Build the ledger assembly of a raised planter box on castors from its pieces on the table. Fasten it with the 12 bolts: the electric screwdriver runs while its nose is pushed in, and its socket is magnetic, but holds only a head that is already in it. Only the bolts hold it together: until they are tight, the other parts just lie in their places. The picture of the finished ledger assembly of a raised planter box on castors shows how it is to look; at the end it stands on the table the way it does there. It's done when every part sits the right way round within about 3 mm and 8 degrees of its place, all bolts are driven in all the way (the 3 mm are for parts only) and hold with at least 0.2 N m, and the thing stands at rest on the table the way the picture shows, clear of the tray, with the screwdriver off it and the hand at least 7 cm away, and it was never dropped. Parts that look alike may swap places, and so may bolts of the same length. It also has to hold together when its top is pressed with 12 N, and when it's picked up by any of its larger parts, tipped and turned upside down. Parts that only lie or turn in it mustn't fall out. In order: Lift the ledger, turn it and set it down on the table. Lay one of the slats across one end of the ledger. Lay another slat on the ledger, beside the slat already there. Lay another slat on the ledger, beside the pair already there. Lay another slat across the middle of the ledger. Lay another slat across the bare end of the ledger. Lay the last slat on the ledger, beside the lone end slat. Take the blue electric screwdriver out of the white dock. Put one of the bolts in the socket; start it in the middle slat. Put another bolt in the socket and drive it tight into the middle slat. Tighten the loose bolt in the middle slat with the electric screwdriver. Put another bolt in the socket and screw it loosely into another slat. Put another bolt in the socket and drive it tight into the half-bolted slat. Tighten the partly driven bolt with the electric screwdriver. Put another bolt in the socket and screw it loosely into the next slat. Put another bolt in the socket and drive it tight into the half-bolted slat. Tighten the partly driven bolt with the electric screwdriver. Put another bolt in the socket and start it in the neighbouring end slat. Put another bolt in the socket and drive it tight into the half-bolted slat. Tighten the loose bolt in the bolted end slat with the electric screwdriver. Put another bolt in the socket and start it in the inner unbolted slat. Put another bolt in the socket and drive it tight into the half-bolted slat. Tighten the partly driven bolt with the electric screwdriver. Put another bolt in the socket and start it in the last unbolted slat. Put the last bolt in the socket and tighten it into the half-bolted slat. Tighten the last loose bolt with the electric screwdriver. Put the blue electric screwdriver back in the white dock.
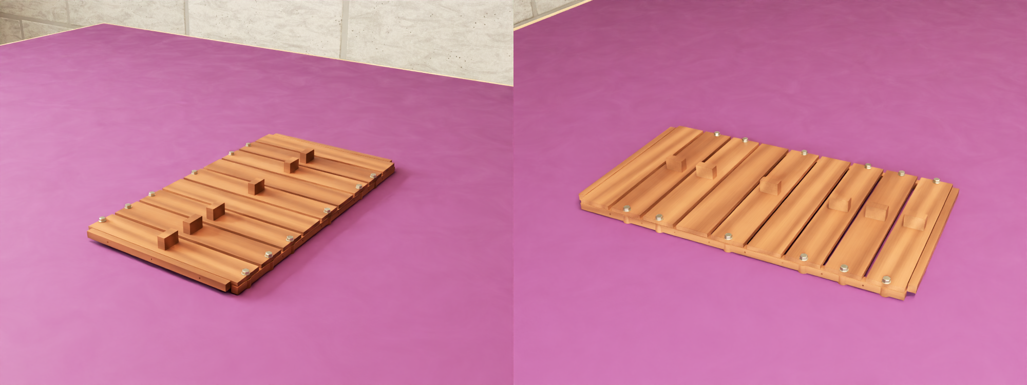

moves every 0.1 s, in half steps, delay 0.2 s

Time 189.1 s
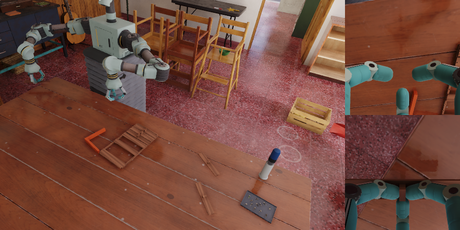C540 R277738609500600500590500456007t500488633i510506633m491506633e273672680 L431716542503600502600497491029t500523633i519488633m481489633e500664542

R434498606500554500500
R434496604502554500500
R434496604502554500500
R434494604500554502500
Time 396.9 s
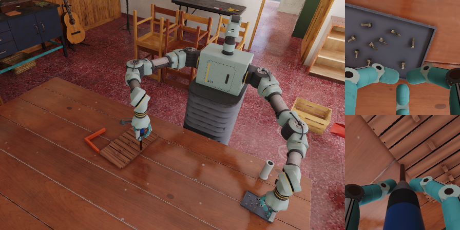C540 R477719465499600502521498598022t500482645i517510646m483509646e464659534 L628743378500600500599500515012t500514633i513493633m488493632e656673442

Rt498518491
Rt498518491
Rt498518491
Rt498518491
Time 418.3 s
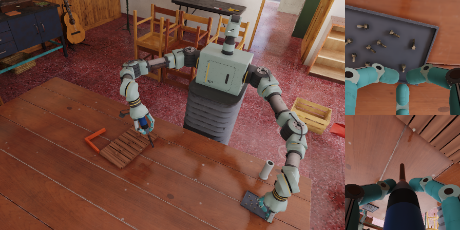C540 R486708466536591480553498585022t500482645i517509646m483509646e458668547 L628746378500600500599500511012t500514633i513493633m488493632e656674442

R600470467523544494500t498518490 L501514504
R602468467523544494500t498518490i472487482 L501508504m499499501
R599468463524546496500t498518490m530485480 L501508506
R599468461524546496500t498518491 Li499500499
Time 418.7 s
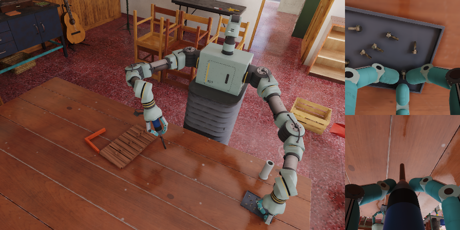C540 R503704460534593484573485567022t500482645i517509646m483509646e464666535 L627750377500600500600500509012t500514633i513493633m489494631e654676442

R597470462522546496500t498518491 Lt500497499i496502498m501500501
R595472464522544496500t498518491m529486481 Lt500495497i494503496m503502499
R588474467518540497500t498518491 Lt500495497i493504496m504502499
R577474473516534499500t498518490m530486480 Lt500496498m503502499
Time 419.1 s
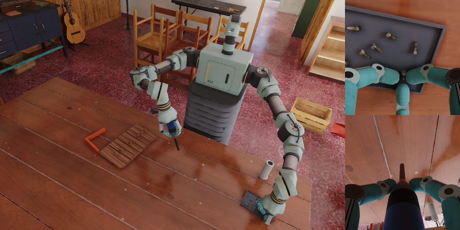C540 R520699453532594488587475542022t500482645i517509646m483509646e473663522 L627750377500600499600500509010t500513632i511494632m490494630e654677442

R558480482512526500500t498518490 Li496502498m502501500
R539484490508518501500t498518490 Li497501499m501500501
Rt498518491 Lt500500501i499501500m500499502
Rt498518491 Lm500500502
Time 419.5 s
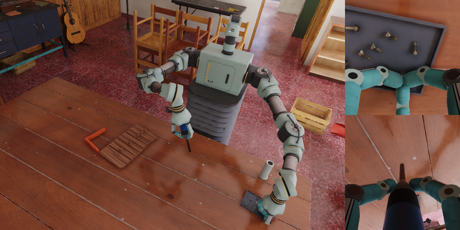C540 R534695448531595492594471519022t500482645i517509646m483509646e483661511 L627751377500600499600500509001t500509630i507496630m493496628e654677442

Rt498518491m529486481 Lt500499500
Rt498518491 L501502506i498501499
Rt498518490m530486480 Lm501500501
Rt498518490
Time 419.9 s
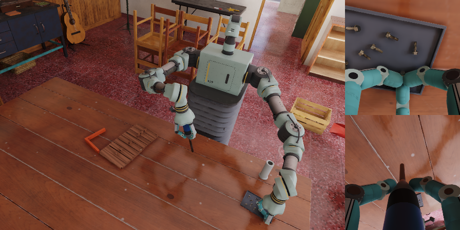C540 R536695447530595492595471515022t500482646i517509646m483509646e485660510 L627751377500600499600500509001t500509631i507496630m493496628e654677442

Rt498518490
Rt498518491
Rt498518491
Rt498518491
Rt498518491
Rt498518491 Li497501499
Rt498518491
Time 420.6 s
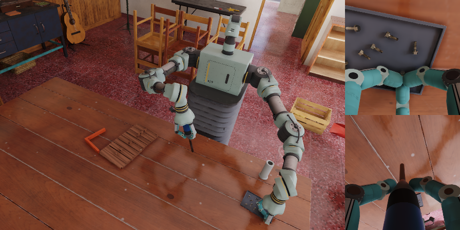C540 R536695447531595492594471515022t500482646i517509646m483509646e485660510 L627751377500600499600500509001t500509631i507496631m493496628e654677442

Rt498518491
Rt498518491 Li498501499
Rt498518491 L501498506
Rt498518491 L501492506
